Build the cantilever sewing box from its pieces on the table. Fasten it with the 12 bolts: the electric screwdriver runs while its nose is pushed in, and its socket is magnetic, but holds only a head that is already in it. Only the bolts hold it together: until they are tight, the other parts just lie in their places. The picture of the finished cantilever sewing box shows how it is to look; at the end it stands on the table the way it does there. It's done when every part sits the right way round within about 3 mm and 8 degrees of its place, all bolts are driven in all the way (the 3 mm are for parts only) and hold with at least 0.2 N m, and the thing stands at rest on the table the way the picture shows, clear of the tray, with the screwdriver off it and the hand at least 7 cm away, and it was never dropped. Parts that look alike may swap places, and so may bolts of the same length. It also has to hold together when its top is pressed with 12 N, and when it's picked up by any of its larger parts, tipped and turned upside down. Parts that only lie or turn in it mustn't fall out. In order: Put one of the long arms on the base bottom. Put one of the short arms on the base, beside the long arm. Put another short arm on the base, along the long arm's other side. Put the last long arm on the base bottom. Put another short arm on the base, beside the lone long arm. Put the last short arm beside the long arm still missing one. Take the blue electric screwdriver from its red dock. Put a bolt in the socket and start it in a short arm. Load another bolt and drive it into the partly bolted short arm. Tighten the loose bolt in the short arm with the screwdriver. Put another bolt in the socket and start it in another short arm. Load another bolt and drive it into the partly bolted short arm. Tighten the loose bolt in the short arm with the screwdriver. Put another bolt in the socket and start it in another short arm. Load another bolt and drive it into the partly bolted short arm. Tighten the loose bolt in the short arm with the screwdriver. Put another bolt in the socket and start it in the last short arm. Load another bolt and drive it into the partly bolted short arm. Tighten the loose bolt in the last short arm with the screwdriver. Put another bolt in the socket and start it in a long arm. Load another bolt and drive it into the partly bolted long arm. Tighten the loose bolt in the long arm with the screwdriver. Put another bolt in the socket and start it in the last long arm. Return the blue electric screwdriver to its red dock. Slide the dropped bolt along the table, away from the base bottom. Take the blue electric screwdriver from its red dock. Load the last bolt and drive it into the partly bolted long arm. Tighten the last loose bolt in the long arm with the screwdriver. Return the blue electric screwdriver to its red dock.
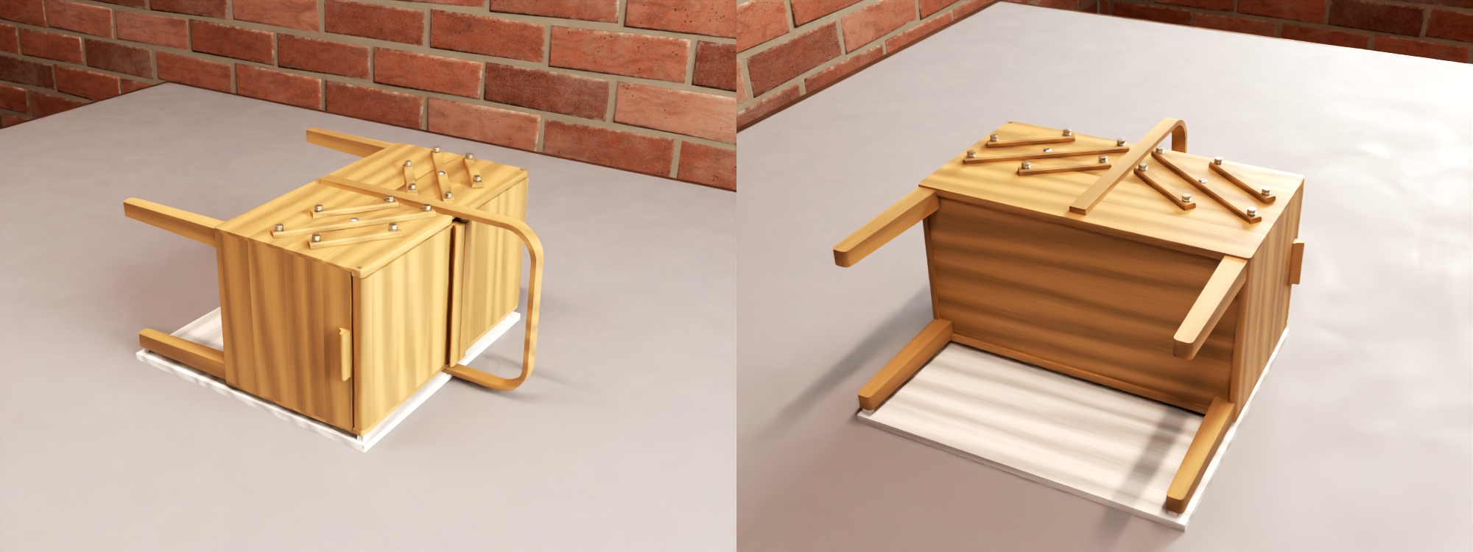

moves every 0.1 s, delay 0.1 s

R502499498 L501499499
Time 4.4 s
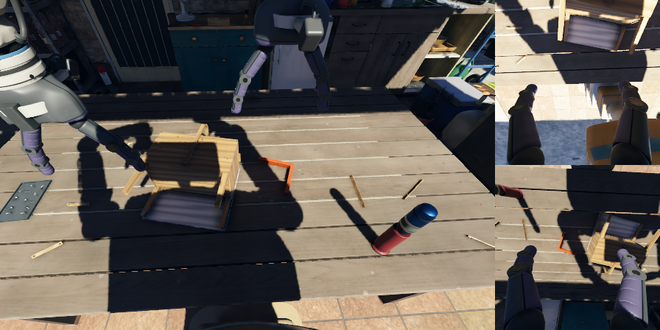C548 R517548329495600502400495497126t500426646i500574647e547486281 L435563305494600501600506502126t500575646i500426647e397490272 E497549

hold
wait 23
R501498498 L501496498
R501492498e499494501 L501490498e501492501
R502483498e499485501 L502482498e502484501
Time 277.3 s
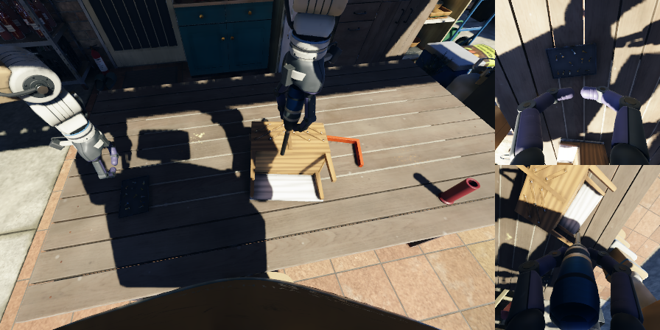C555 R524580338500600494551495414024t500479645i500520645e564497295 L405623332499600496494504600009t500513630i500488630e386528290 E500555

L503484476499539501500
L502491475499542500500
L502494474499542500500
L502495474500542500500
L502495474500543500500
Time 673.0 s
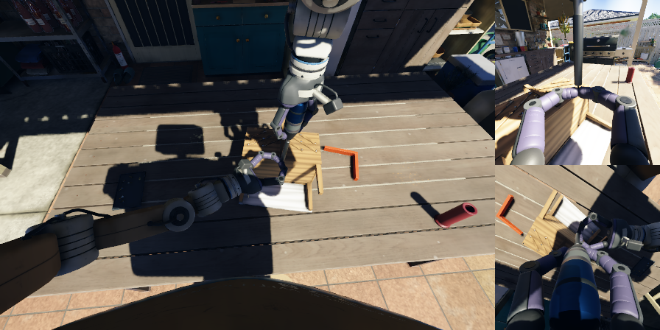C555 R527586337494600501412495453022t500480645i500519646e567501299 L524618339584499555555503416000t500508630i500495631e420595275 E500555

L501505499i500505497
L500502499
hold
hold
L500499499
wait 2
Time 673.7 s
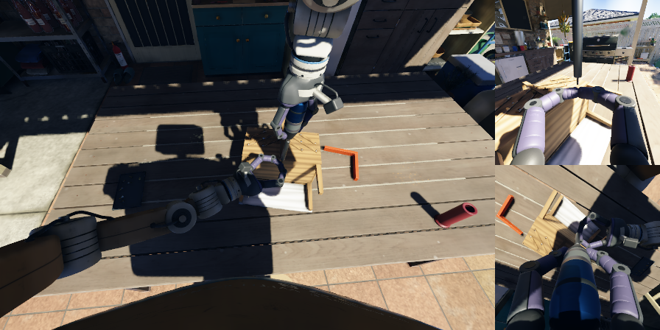C555 R527585337494600501412495453022t500480645i500519646e567501299 L525620339584499555555503416000t500507629i500496630e421596274 E500555

hold
hold
hold
hold
hold
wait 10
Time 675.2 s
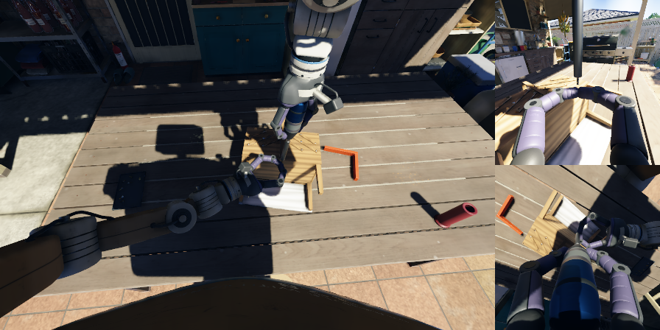C555 R527585337494600501412495453022t500480645i500519646e567501299 L525620339584499555555503416000t500507629i500496630e421596274 E500555

L499499498
L494499495
L487500491500500501500
L481499488498500504500
R501498498 L480499486495500509500
R508499501 L490498488491501515500
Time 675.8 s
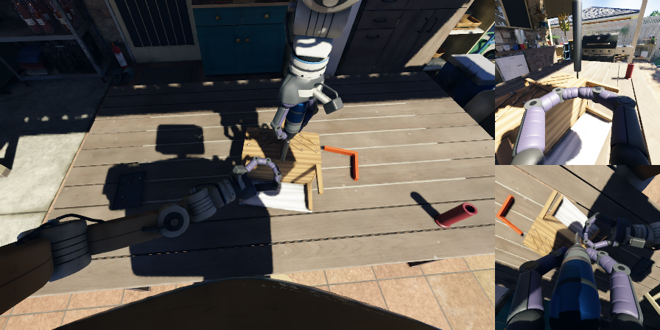C555 R527585337494600501412495453022t500480645i500519646e567501299 L520621337583502555555503417000t500507629i500496630e415596272 E500555

R517500504 L504498492489501518500e491482521
R529502507 L518498497490500518500
R536504509499500500500 L528498502492500515500
R541505510 L535497507495500509500
R540505511 L539498510
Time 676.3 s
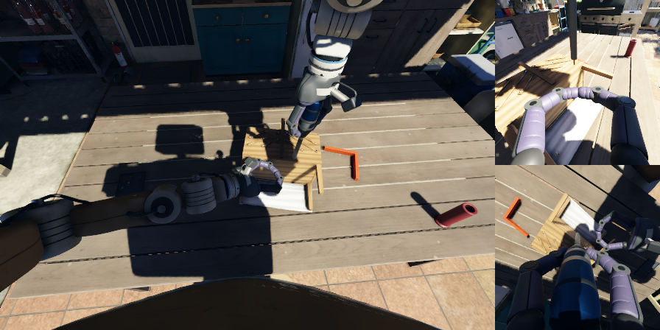C555 R538587340494600500412495453022t500480645i500519646e575502299 L523621334579534552554505416000t500507629i500496630e414589281 E500555

R541506511 L540498510e542495513
R540506510500500499500 L539497510
R538505510e513503499 L538497511
R535505509 L537497510
R529503508 L531497508
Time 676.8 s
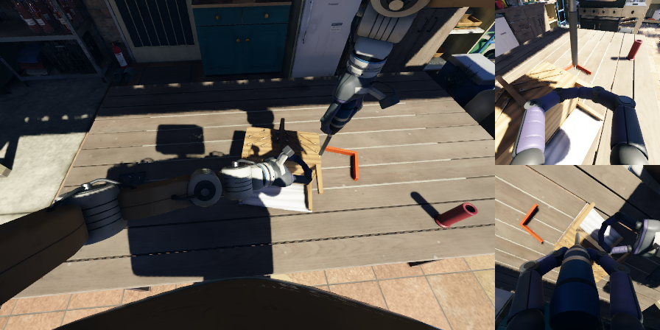C555 R558591346494600499412495453022t500480645i500519646e585504299 L543621340578537551553505416000t500507629i500496630e435587286 E500555

R520501505 L520498505
R510499502 L510498502
hold
hold
hold
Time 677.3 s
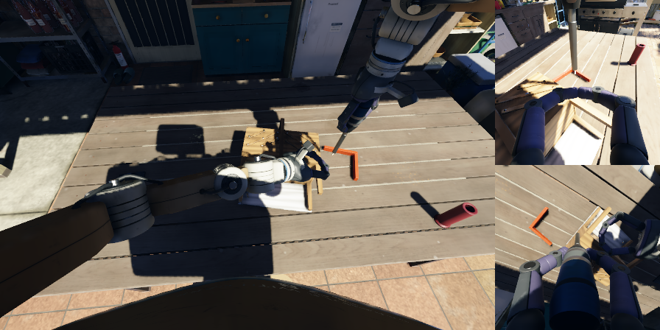C555 R568593349495600499412495453022t500480645i500519646e589505298 L553621342578537551553505416000t500507629i500496630e446585286 E500555

hold
B500500505
B500499516
B500498532
B499498547
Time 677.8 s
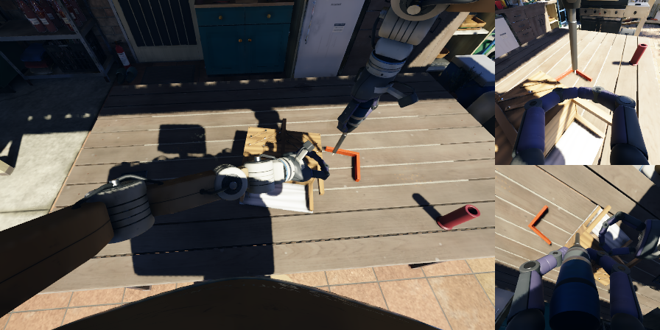C555 R568593349495600499412495453022t500480645i500519646e589505299 L553621342577537551553505416000t500507629i500496630e446585286 E500555

B499498560
B500497567
B500496572
R500498499 B499497573
B499497570
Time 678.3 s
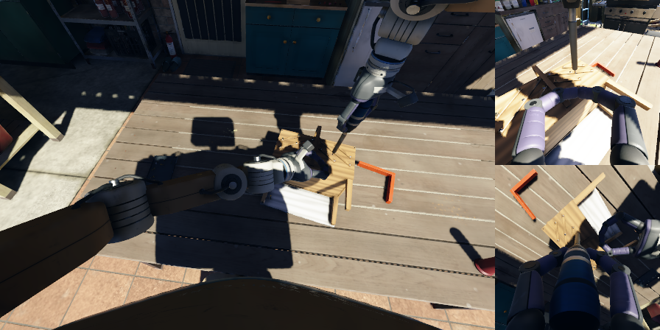C555 R568593349495600499412495453022t500480645i500519646e589505298 L553621342578537551553505416000t500507629i500496630e446585286 E500555

B500497560
B500498547
B500499533
B500499516
hold
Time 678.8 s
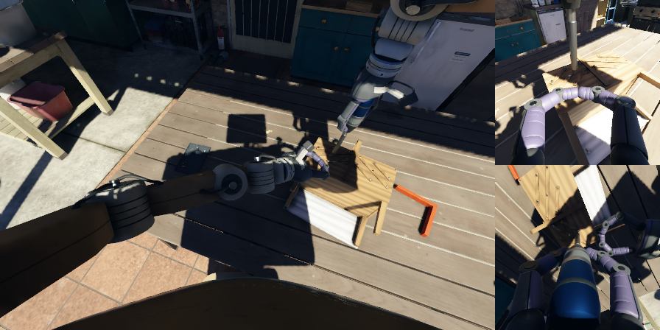C555 R568593349495600499412495453022t500480645i500518646e589505298 L553621342578537551553505416000t500507629i500496630e447585286 E500555

hold
hold
hold
hold
hold
hold
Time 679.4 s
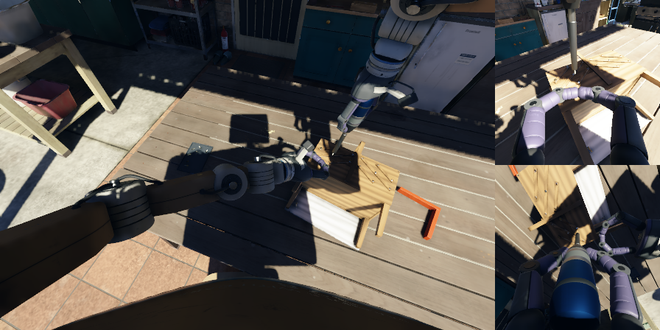C555 R568593349495600499412495453022t500480645i500518646e589505298 L553621342578537551553505416000t500507629i500496630e446585286 E500555

hold
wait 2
R499499498 L499501499
R500505498 L498506498
R501510497 L499511498
R500512497e501515506 L500513498
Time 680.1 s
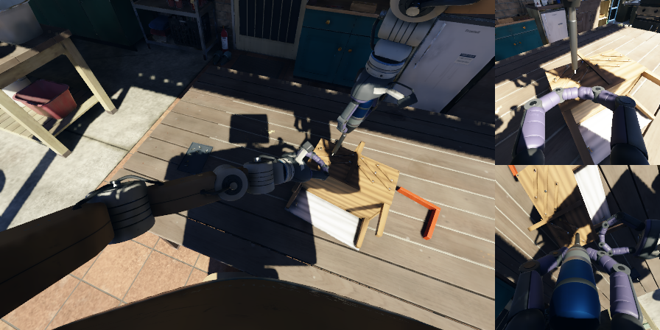C555 R568594349495600499412495453022t500480645i500518646e589506299 L553622342577537551553505416000t500507629i500496630e447585286 E500555

R499509498500500500500 L500510498
L499505499
R499499498
R499498498
hold
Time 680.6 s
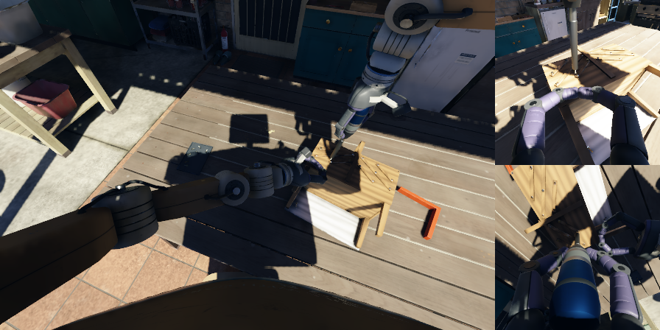C555 R568599349495600499412495453022t500480645i500518646e590510300 L553627342578537551553505416000t500507629i500496630e448586284 E500555

hold
hold
hold
hold
hold
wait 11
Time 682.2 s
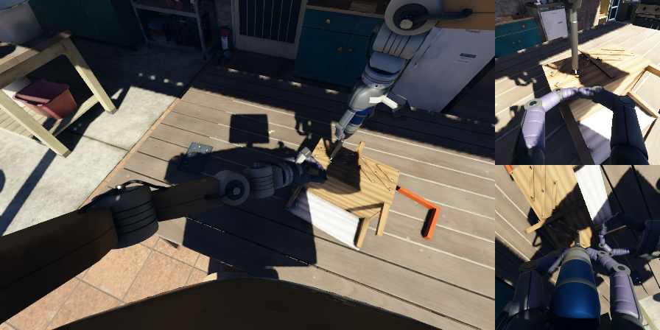C555 R568599349495600499412495453022t500480645i500518646e590510300 L553627342578537551553505416000t500507629i500496630e448586284 E500555

hold
hold
hold
hold
hold
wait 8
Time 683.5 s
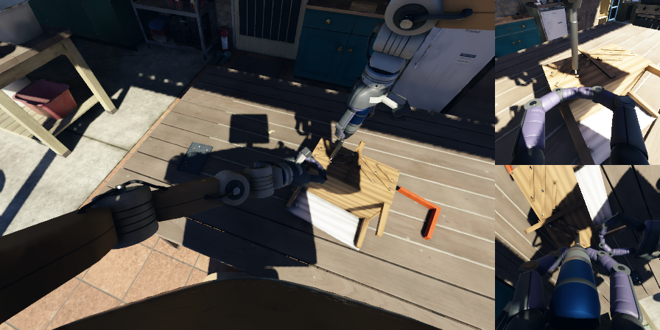C555 R568599349495600499412495453022t500480645i500518646e590510300 L553627342578537551553505416000t500507629i500496630e448586284 E500555

hold
hold
hold
hold
hold
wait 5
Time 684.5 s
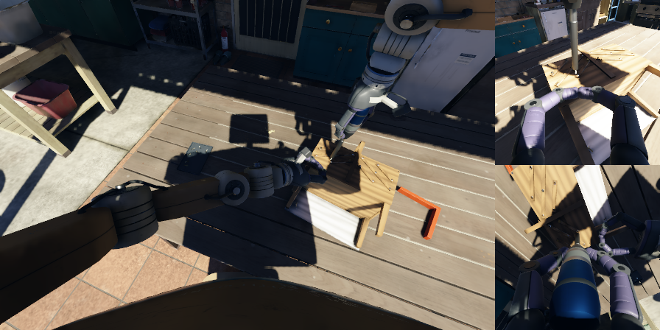C555 R568599349495600499412495453022t500480645i500518646e590510300 L553627342578537551553505416000t500507629i500496630e448586284 E500555

hold
hold
hold
hold
hold
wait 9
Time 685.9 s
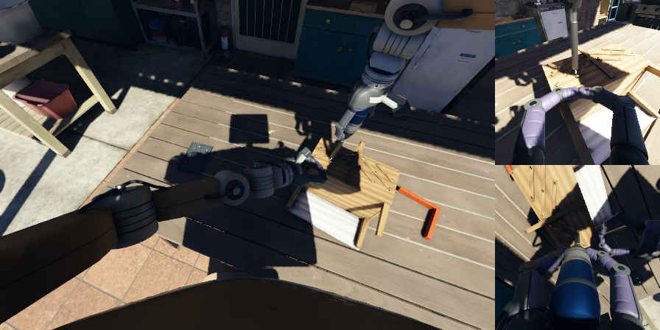C555 R568599349495600499412495453022t500480645i500518646e590510300 L553627342578537551553505416000t500507629i500496630e448586284 E500555

hold
hold
hold
hold
hold
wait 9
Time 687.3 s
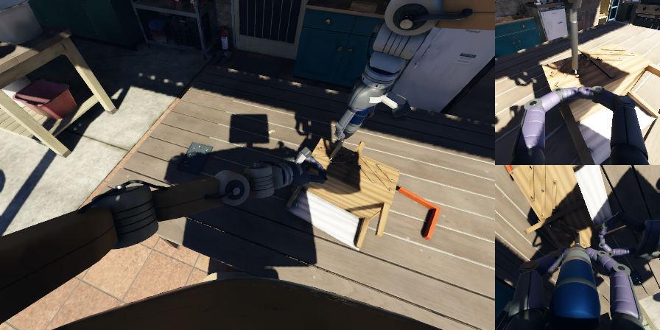C555 R568599349495600499412495453022t500480645i500518646e590510300 L553627342578537551553505416000t500507629i500496630e448586284 E500555

hold
hold
hold
hold
hold
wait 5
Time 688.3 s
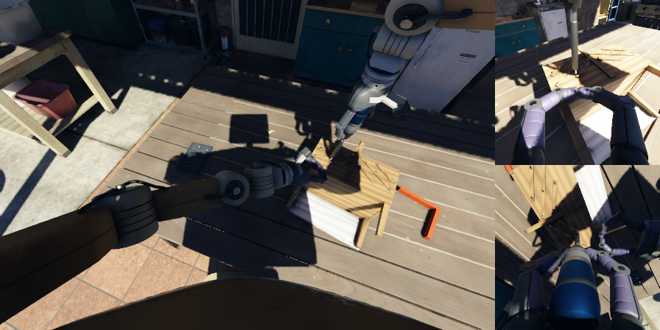C555 R568599349495600499412495453022t500480645i500518646e590510300 L553627342578537551553505416000t500507629i500496630e448586284 E500555

hold
hold
hold
hold
hold
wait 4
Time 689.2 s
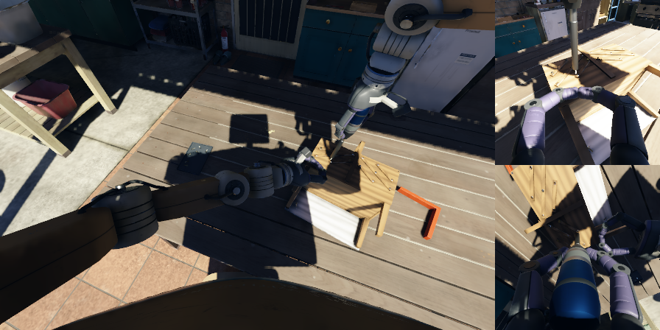C555 R568599349495600499412495453022t500480645i500518646e590510300 L553627342578537551553505416000t500507629i500496630e448586284 E500555

hold
hold
hold
hold
hold
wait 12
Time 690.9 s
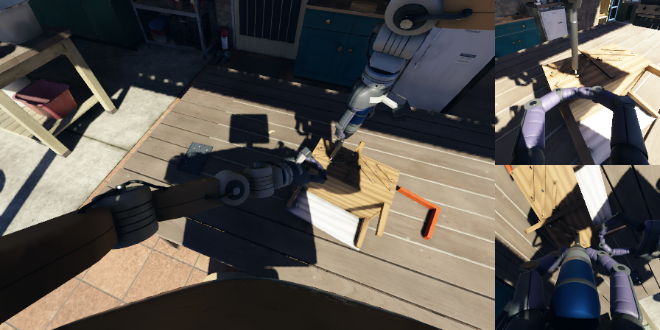C555 R568599349495600499412495453022t500480645i500518646e590510300 L553627342578537551553505416000t500507629i500496630e448586284 E500555

hold
hold
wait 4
R499498497
R500499497
R500499497
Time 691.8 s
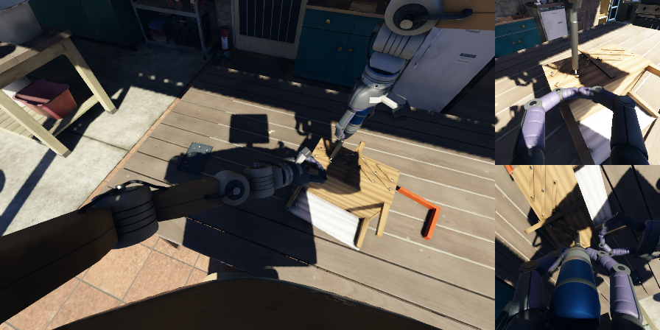C555 R568599349495600499412495453022t500480645i500518646e590510300 L553627342578537551553505416000t500507629i500496630e448586284 E500555

R500499497
R500499497
hold
hold
hold
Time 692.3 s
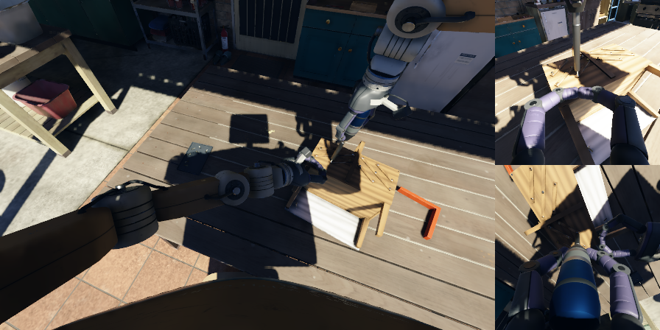C555 R569600348495600499412495453022t500480645i500518646e591510300 L553627342578537551553505416000t500507629i500496630e448586284 E500555

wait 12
R499499498
R499501498
R499501498
hold
R499498499
hold
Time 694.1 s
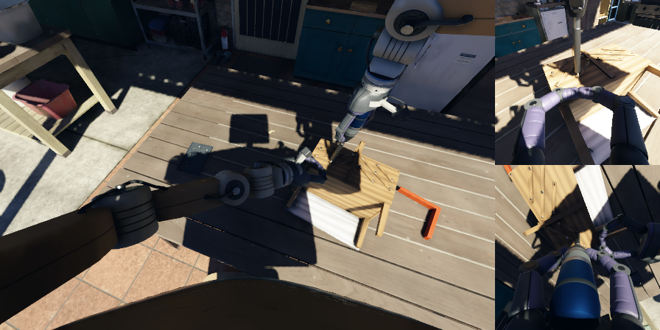C555 R569601348495600499412495453022t500480645i500518646e591511300 L553627342578537551553505416000t500507629i500496630e448586284 E500555

hold
hold
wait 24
R499498498
R499499497
R499500497
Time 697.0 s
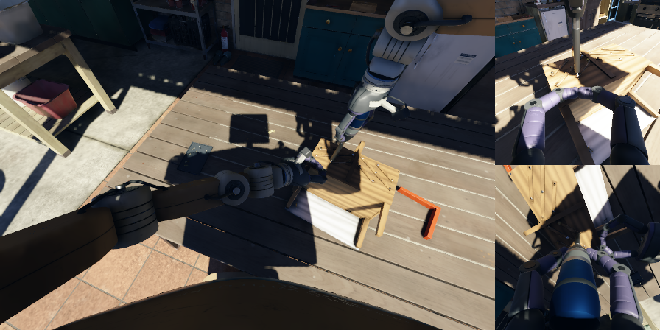C555 R569601348495600499412495453022t500480645i500518646e591511300 L553627342578537551553505416000t500507629i500496630e448586284 E500555

hold
R499499499
R500498499
R500498498
R499498497
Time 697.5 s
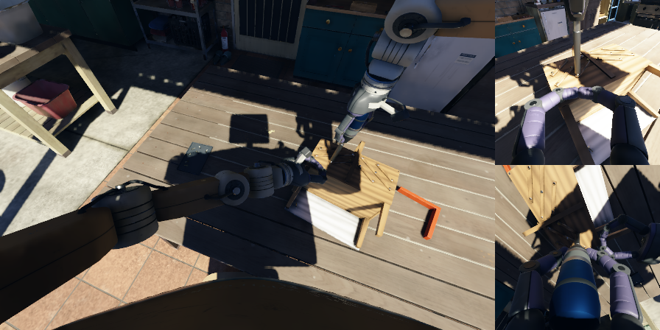C555 R569602348495600499412495453022t500480645i500519646e592512300 L553627342578537551553505416000t500507629i500496630e448586284 E500555

R498498497
R497498497
R497498498
R498498499
hold
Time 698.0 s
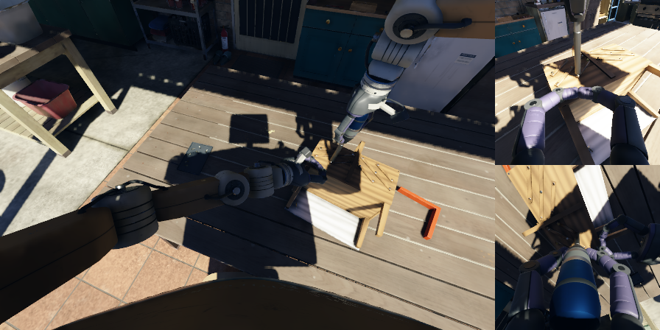C555 R569602348495600499412495453022t500480645i500518646e592512300 L553627342578537551553505416000t500507629i500496630e448586284 E500555

R499498499
R500498499
hold
R499499498
R499500498
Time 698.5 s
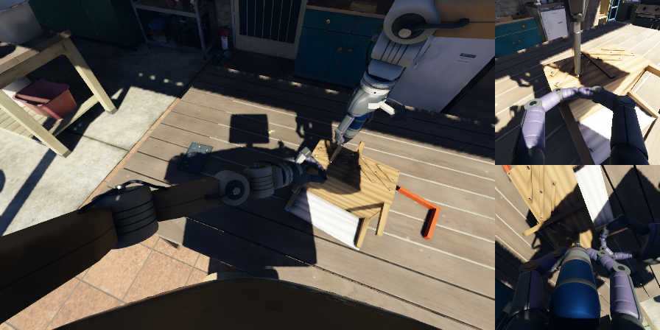C555 R569602348495600499412495453022t500480645i500518646e591512300 L553627342578537551553505416000t500507629i500496630e448586284 E500555

R499501498
R499502499
R499502499
R499502498
R499502498
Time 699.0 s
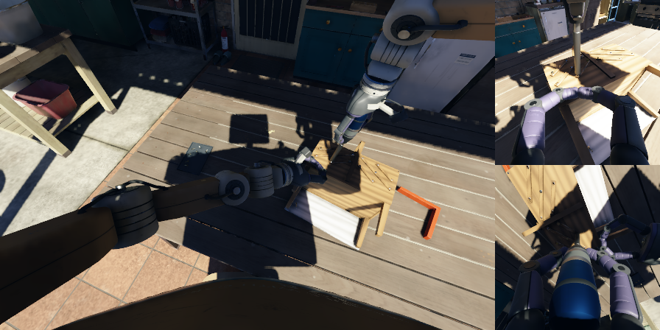C555 R569603349495600499412495453022t500480645i500518646e591512301 L553627343578537551553505416000t500507629i500496630e449586285 E500555

hold
R499502498
hold
R499502498
hold
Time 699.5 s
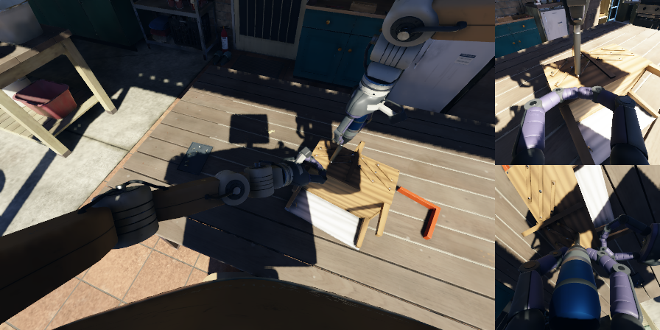C555 R569603349495600499412495453022t500480645i500518646e592513301 L553627343578537551553505416000t500507629i500496630e449586285 E500555

R499502498
R500502498
R500502498
hold
R499502498
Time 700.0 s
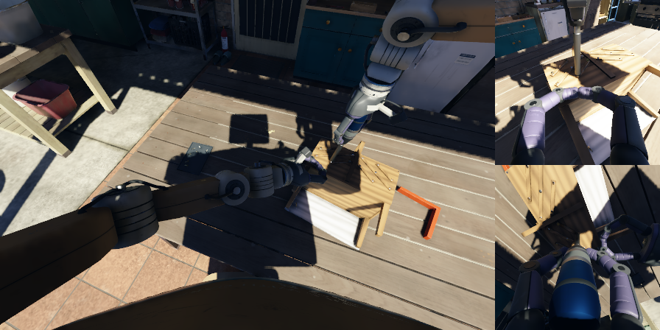C555 R569603349495600499412495453022t500480645i500518646e592513301 L553627343578537551553505416000t500507629i500496630e449586285 E500555

R499503498
hold
hold
R499503498
hold
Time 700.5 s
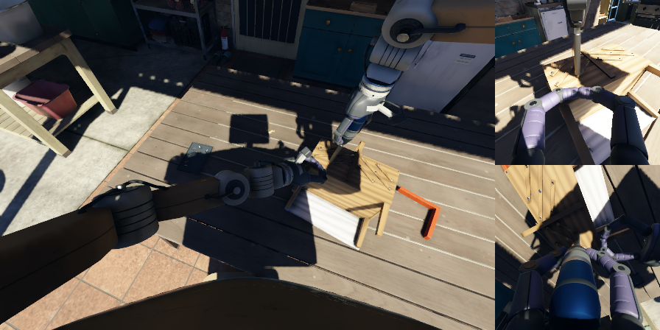C555 R569604349495600499412495453022t500480645i500518646e592513301 L553627343578537551553505416000t500507629i500496630e449586285 E500555

R500503499
hold
hold
hold
hold
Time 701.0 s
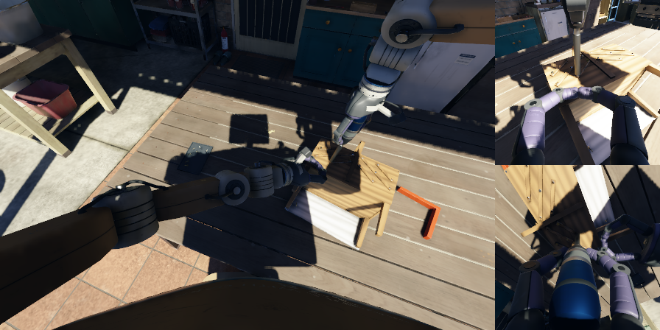C555 R569604349495600499412495453022t500480645i500518646e592513301 L553627343578537551553505416000t500507629i500496630e449586285 E500555

hold
hold
hold
hold
hold
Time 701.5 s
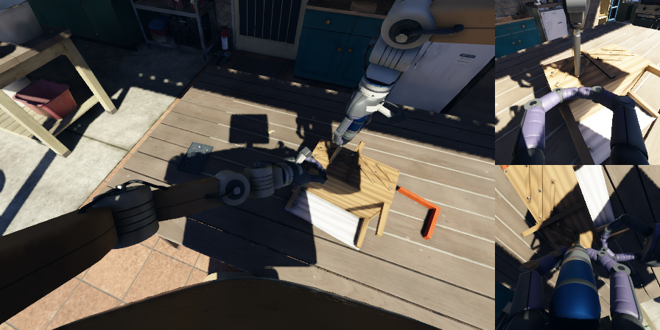C555 R569604349495600499412495452022t500480645i500518646e592513301 L553627343578537551553505416000t500507629i500496630e449586285 E500555

hold
hold
hold
hold
hold
